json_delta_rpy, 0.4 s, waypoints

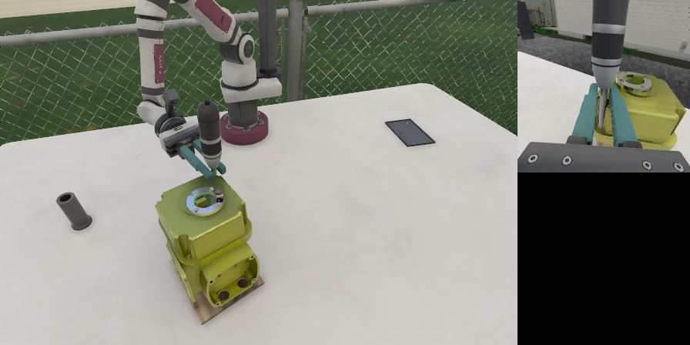R 436 -127 206, 88 46 -14, 47 -89 0, 16. Camera 866 -125 561, -74 15 -65, 22 97 -4

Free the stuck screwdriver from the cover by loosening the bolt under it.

{"arm": {"position": {"x": -0.6, "y": -1.9, "z": -0.9}, "rotation": {"roll": -0.3, "pitch": 0.3, "yaw": -22.5}}}
